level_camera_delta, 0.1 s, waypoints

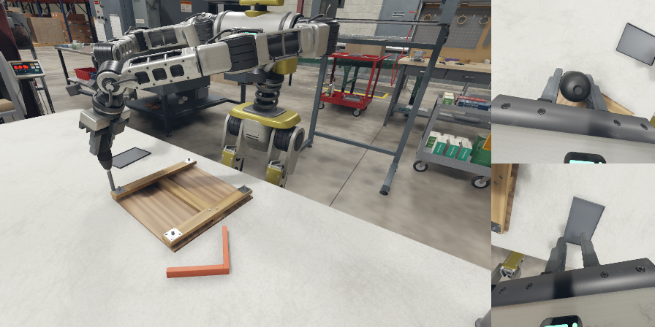R -421 309 846, 0 100 0, -100 0 0, 24. L -377 307 623, -41 90 15, 34 0 94, 36. Base. Camera 481, 2 48 88, 100 -4 0

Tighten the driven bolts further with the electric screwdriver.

R499500499 L500505500500500500490 B499500500
